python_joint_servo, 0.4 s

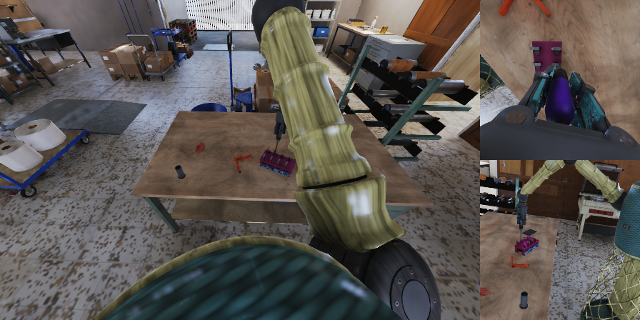R joints 124 9 -37 89 38 -44 102, 721 -618 1021, 1 1 -100, 32 -95 0, 29. Torso joints 771. Base. Head -27 47. Camera 121 -37 1619, 61 -31 -73, -45 -89 0
arm.servo_j([2.156, 0.165, -0.641, 1.558, 0.670, -0.773, 1.788])
arm.gripper.move(0.029)
torso.move(0.771)
base.move(0.000, 0.000, 0.000)
head.move(-0.471, 0.819)

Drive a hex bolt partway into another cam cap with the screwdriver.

arm.servo_j([2.193, 0.174, -0.626, 1.575, 0.615, -0.773, 1.674])
arm.gripper.move(0.015)
